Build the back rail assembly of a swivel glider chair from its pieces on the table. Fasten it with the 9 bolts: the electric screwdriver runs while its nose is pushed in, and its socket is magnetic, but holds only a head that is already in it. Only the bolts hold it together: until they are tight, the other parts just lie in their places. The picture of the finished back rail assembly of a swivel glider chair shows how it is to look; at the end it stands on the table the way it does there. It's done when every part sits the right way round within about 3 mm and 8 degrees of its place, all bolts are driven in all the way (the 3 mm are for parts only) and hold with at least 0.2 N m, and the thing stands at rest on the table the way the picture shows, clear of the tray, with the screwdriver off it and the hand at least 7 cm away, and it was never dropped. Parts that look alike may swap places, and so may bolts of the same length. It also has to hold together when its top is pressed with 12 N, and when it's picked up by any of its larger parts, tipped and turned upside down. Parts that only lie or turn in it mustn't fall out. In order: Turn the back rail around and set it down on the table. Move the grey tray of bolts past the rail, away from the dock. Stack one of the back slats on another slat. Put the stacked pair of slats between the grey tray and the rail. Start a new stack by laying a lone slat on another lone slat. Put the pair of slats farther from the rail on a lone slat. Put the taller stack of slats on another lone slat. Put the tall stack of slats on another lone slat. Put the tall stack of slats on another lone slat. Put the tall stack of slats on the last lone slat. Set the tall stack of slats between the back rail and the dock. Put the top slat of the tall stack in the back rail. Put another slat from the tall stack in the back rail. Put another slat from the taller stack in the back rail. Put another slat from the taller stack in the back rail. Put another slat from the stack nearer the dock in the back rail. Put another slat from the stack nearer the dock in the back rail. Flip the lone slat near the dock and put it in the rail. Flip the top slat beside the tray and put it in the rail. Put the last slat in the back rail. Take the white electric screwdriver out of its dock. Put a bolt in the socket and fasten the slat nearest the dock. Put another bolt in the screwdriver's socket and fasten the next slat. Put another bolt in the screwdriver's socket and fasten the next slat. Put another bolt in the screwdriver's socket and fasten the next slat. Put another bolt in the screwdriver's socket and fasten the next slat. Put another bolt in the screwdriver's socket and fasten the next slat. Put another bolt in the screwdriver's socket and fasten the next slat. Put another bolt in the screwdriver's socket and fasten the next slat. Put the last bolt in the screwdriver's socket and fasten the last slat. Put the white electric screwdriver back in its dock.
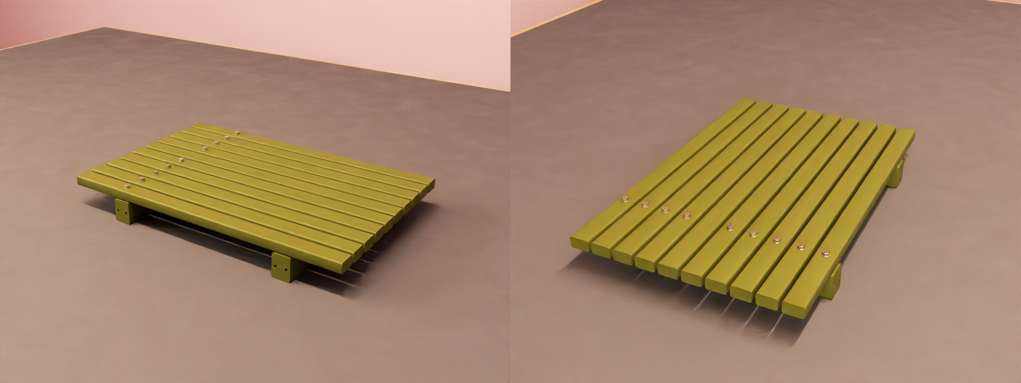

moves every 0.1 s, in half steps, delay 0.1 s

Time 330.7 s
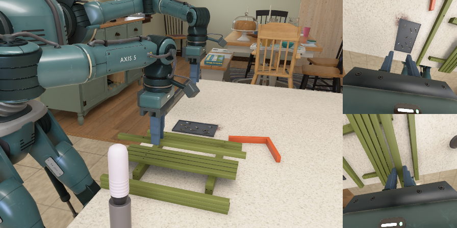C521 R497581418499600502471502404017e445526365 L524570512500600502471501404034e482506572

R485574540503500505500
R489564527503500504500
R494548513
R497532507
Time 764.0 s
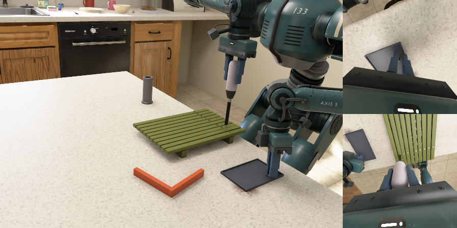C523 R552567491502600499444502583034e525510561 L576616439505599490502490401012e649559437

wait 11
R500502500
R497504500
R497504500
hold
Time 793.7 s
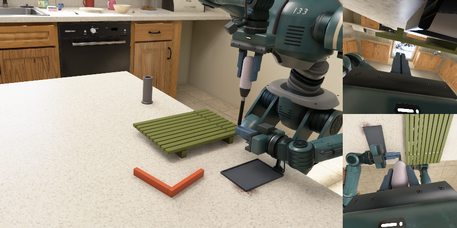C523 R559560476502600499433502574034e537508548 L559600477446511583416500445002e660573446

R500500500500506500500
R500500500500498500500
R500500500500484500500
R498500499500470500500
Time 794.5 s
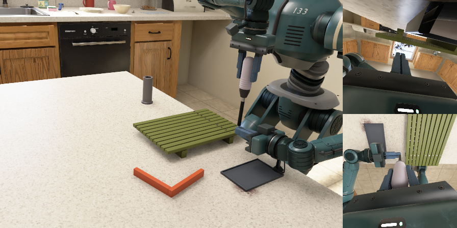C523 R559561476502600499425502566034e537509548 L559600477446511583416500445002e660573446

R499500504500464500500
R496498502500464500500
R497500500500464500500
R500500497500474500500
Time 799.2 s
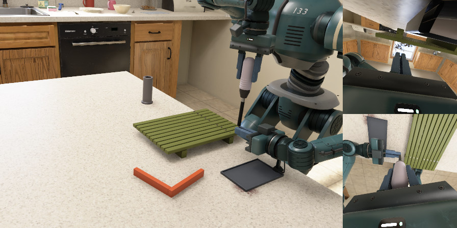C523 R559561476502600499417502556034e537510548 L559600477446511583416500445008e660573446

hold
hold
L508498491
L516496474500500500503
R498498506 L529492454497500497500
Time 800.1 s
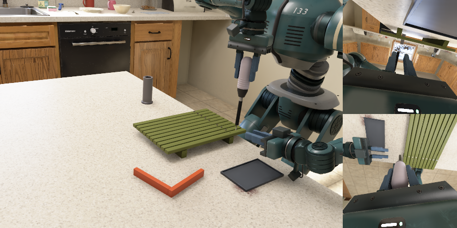C523 R557561479502600499421502562034e534509551 L566597465446519582416500445020e665566443

R484510529500544500500 L504478470460500473505
R492510516501528498500 L504478470459500472500
R496508505 L505476468457500470506
R500506500500502500500 L505476468457500470500
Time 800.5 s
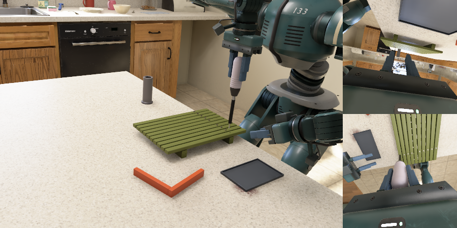C523 R554563485502600499444502582034e529508556 L568593458454552572416501445030e666554438

R500504500 L505476468457500473505
R500502500 L507474467457500473500
L507470467457500470505
R500500500 L505472468457500470500
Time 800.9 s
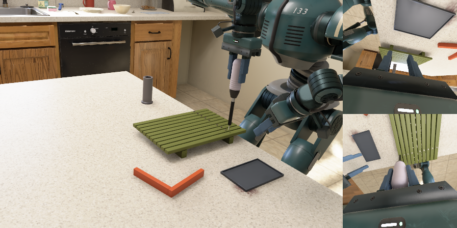C523 R553565485502600499444502583034e529509556 L569588451468581549417501445041e662547435

L505474468457500470504
L505472465459502472500
L505468465460502473500
L504474473466500478500
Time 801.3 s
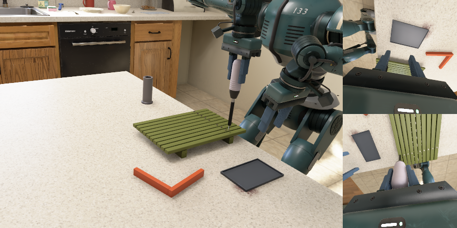C523 R553565485502600499444502583034e529509556 L570582443489597520417502445050e651544433

L502482481476500485500
L502490488488500493500
hold
hold
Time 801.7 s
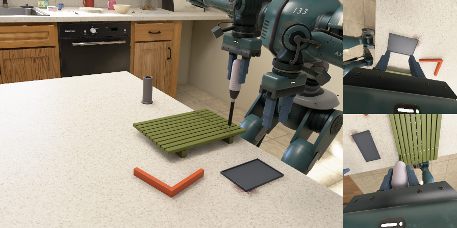C523 R553565485502600499444502583034e529509556 L571578439501600501417501444050e644542432

hold
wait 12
R503500503
R507502504
R509504505
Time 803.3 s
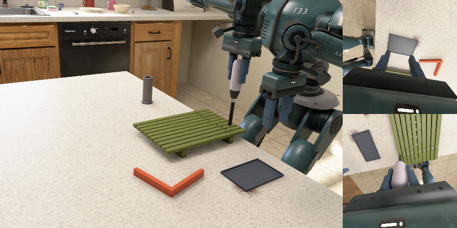C523 R554565485502600498444502583034e529509556 L571578438501600501417502444050e644542432

R509506505
R505504504
R502502501
R500502500
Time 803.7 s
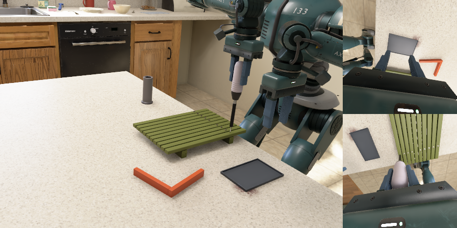C523 R555567486502600499444502583034e529510556 L571578438501600501417502444050e644542432

R500502500
hold
R500500500
hold
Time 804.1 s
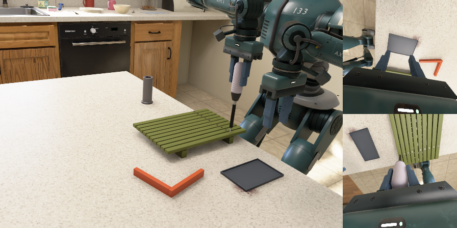C523 R555567486502600499444502583034e529510556 L571578438501600501417502444050e644542432

hold
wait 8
R500502500
R500506500
hold
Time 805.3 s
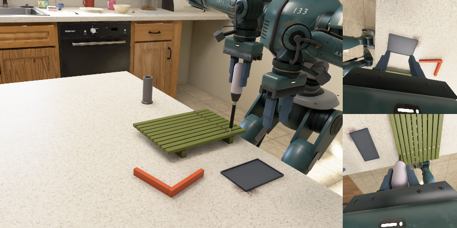C523 R555568486502600498444502583034e529510556 L571578438501600501417502444050e644542432

hold
hold
hold
hold
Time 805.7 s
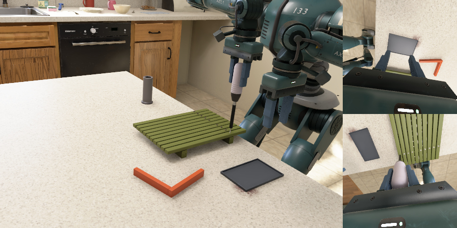C523 R555568486502600498444502583034e529511556 L571578439501600501417502444050e644542432

hold
hold
hold
hold
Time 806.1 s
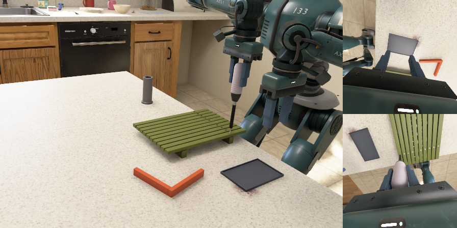C523 R555568486502600498444502583034e529511556 L571578439501600501417502444050e644542432

hold
hold
hold
R500500500
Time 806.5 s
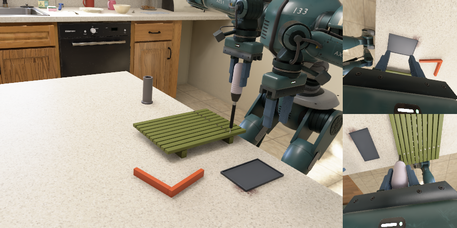C523 R555568486502600498444502583034e529511556 L571578439501600501417502444050e644542432

hold
R501498498
R501496498
R500496500
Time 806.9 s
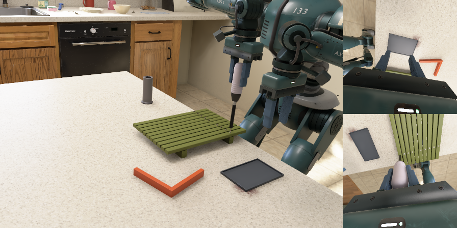C523 R555568486502600499444502583034e529511556 L571578438501600501417502444050e644542432

hold
hold
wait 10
R500502503
R500506503e500496503
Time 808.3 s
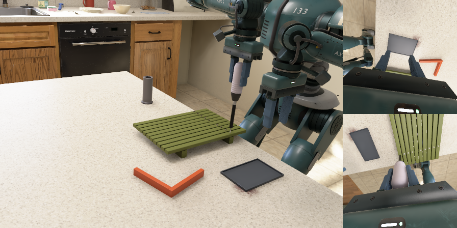C523 R555567486502600499444502583034e529510556 L571578438501600501417502444050e644542432

R499506502
hold
hold
hold
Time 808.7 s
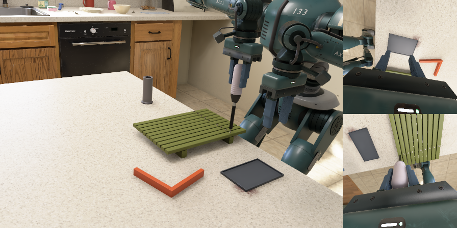C523 R555569486502600499444502583034e529510556 L571578438501600501417502444050e644542432

hold
hold
hold
hold
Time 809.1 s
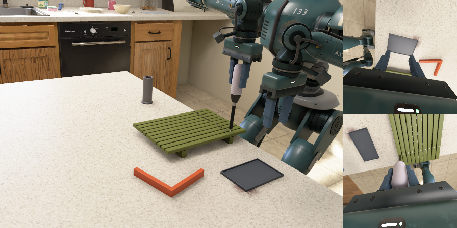C523 R555569486502600499444502583034e529510556 L571578438501600501417502444050e644542432

hold
hold
R500502500
R501504498
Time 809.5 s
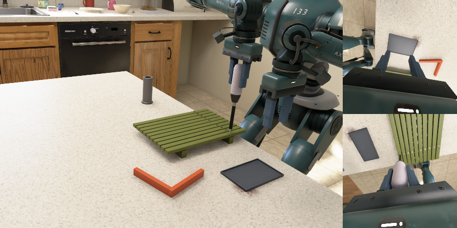C523 R555569486502600499444502583034e529510556 L571578438501600501417502444050e644542432

R501504498
hold
R502500501
R502502501
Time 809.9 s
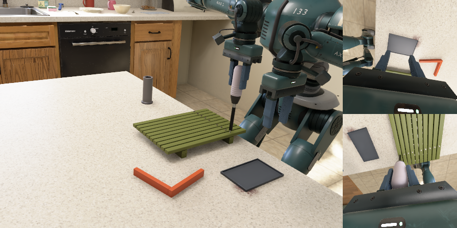C523 R555570486502600499444502583034e529511556 L571578438501600501417502444050e644542432

R500502500
R500502500
R500502500
R500504500
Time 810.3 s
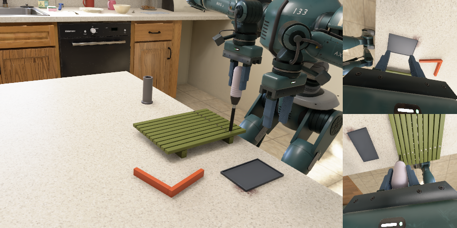C523 R555570486502600499444502583034e529511556 L571578438501600501417502444050e644542432

R500508500
R500512500
R500512500
R498510499
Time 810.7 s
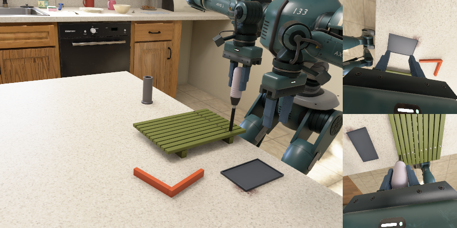C523 R555571486502600499444502583034e528512556 L571578439501600501417501444050e644542432

R498510499
hold
R500510500
L500500500
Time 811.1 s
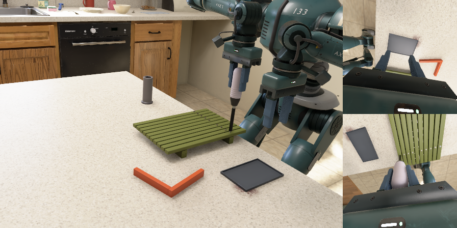C523 R555571486502600499444502583034e529512556 L571578439501600501417501444050e644542432

R498510499
hold
R500510500
hold
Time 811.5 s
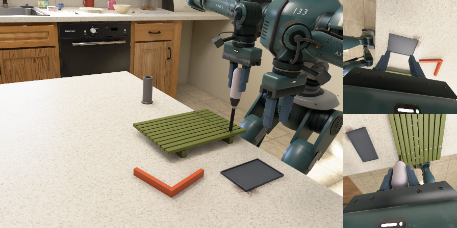C523 R555572486502600499444502583034e529512556 L571578439501600501417501444050e644542432

hold
R498510499
hold
hold
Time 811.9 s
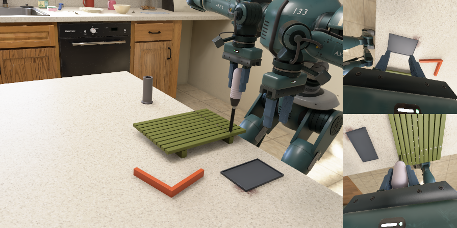C523 R555572486502600499444502583034e528512556 L571578439501600501417501444050e644542432

R500510500
hold
hold
hold
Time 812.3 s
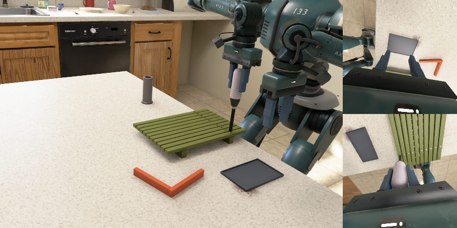C523 R555572486502600499444502583034e528512556 L571578439501600501417501444050e644542432

hold
hold
hold
hold
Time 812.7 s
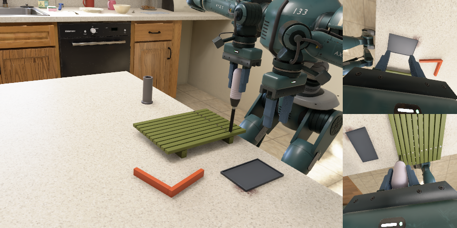C523 R555572486502600499444502583034e528512556 L571578439501600501417501444050e644542432

hold
hold
hold
hold
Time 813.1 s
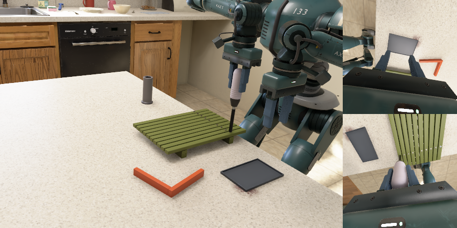C523 R555572486502600499444502583034e528512556 L571578439501600501417501444050e644542432

hold
hold
R498510499
hold
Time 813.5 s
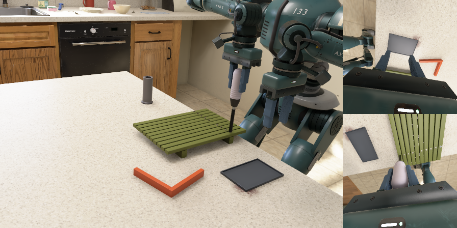C523 R555572486502600499444502583034e528512556 L571578439501600501417501444050e644542432

hold
R500508500
hold
hold
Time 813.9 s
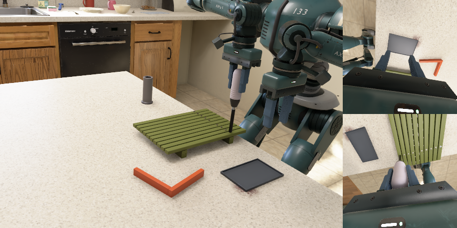C523 R555572486502600499444502583034e528512556 L571578439501600501417501444050e644542432

hold
hold
hold
hold
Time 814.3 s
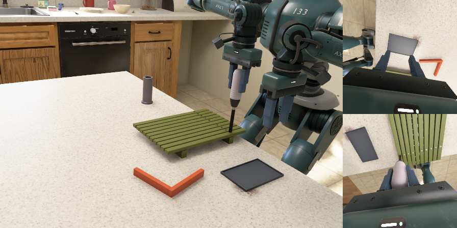C523 R555572486502600499444502583034e528512556 L571578439501600501417501444050e644542432

R498510499
hold
R500510500
hold
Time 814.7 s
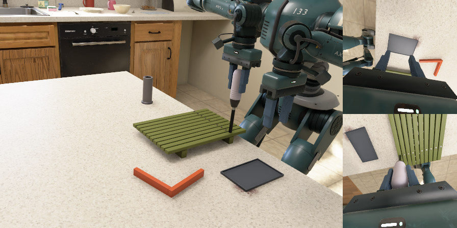C523 R555573486502600499444502583034e528513556 L571578439501600501417501444050e644542432

R500510500
hold
hold
R497510500
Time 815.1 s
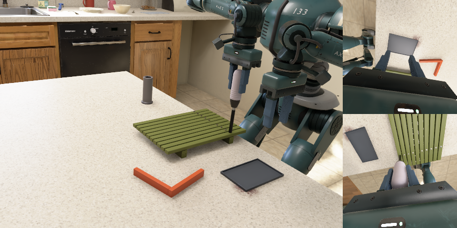C523 R555573486502600499444502583034e528513556 L571578439501600501417501444050e644542432

hold
R498510499
hold
hold
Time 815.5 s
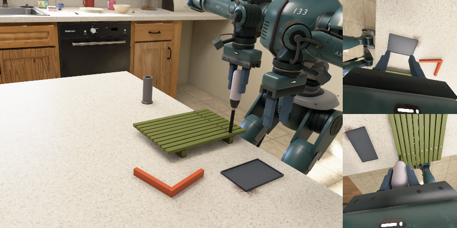C523 R555573486502600499444502583034e528513556 L571578439501600501417501444050e644542432

hold
hold
hold
hold
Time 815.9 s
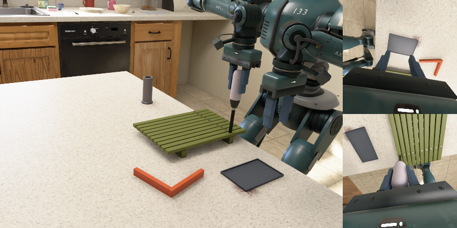C523 R555573486502600499444502583034e528513556 L571578439501600501417501444050e644542432

hold
hold
hold
hold
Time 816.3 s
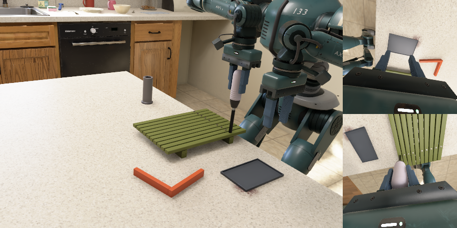C523 R555573486502600499444502583034e528513556 L571578439501600501417501444050e644542432

hold
hold
hold
hold
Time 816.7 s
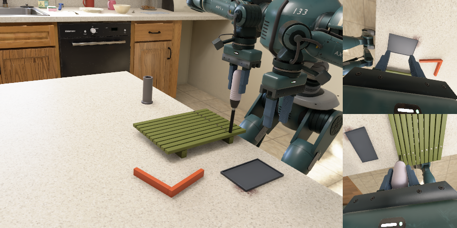C523 R555573486502600499444502583034e528513556 L571578439501600501417501444050e644542432

hold
hold
hold
hold
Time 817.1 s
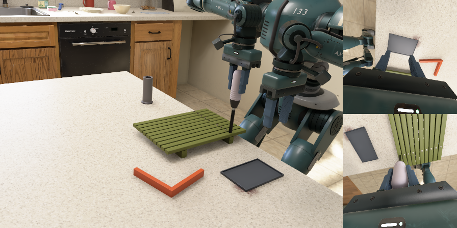C523 R555573486502600499444502583034e528513556 L571578439501600501417501444050e644542432

hold
hold
hold
hold
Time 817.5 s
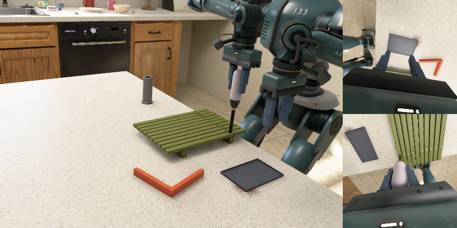C523 R555573486502600499444502583034e528513556 L571578439501600501417501444050e644542432

hold
hold
hold
hold
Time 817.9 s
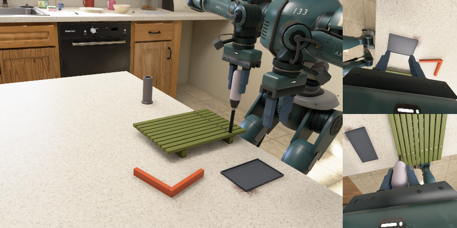C523 R555573486502600499444502583034e528513556 L571578439501600501417501444050e644542432

hold
hold
hold
hold
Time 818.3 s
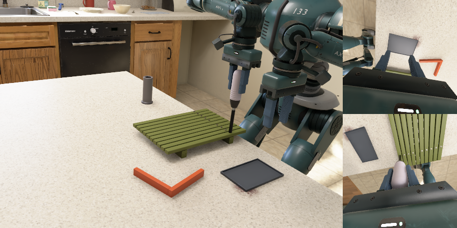C523 R555573486502600499444502583034e528513556 L571578439501600501417501444050e644542432

hold
hold
hold
hold
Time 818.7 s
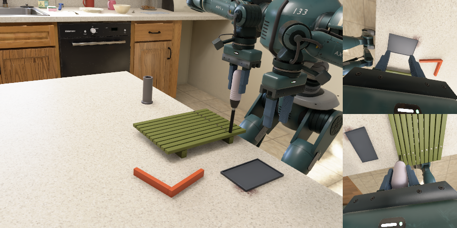C523 R555573486502600499444502583034e528513556 L571578439501600501417501444050e644542432

hold
hold
hold
hold
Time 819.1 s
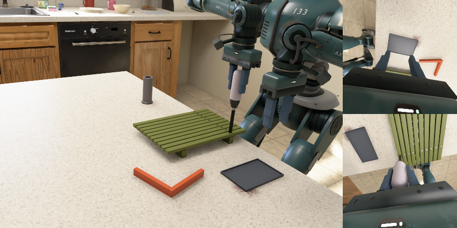C523 R555573486502600499444502583034e528513556 L571578439501600501417501444050e644542432

hold
hold
hold
hold
